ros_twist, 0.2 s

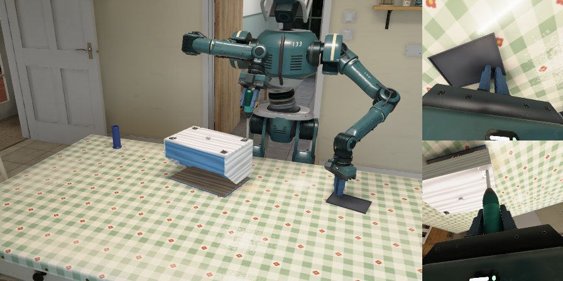R 439 -76 341, 43 -11 -90, 25 97 0, 34. L 454 305 26, 0 0 -100, -73 -68 0, 10. Base. Camera 1869 270 757, -88 -31 -36, -33 94 0

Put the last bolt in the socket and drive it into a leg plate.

right_twist: {linear: {x: 0.000, y: 0.000, z: 0.000}, angular: {x: 0.00, y: 0.00, z: 0.00}}
right_gripper: {position: 0.001}
left_twist: {linear: {x: 0.000, y: 0.000, z: 0.000}, angular: {x: 0.00, y: 0.00, z: 0.00}}
left_gripper: {position: 0.010}
cmd_vel: {linear: {x: 0.000, y: 0.000}, angular: {z: 0.00}}
